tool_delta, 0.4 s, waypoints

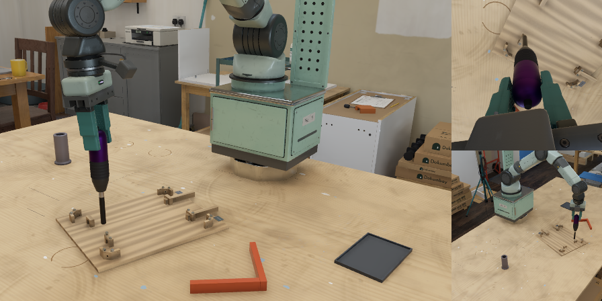R -232 263 808, 9 100 -1, 22 -1 98, 34. Camera 485, 1 33 95, 100 -2 0

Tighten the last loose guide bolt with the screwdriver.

R497500502500500500466
